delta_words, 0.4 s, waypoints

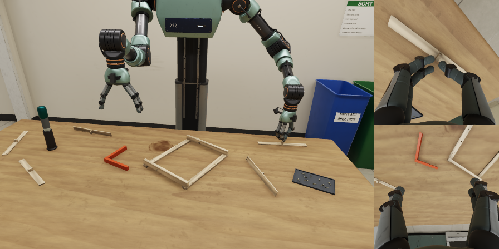R -244 323 828, 0 100 0, 99 0 -13, 126, tips 0 -75 146, 12 74 147, -12 74 147. L 487 561 1043, -1 100 0, 87 1 50, 7, tips 0 12 143, 12 -12 145, -12 -12 145. Base. Camera 605, 0 43 90, 100 -1 0

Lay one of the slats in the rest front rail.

R right 0 L right 3 down 4 away 3 cw 2 open 8t500505501i500496501m500496501
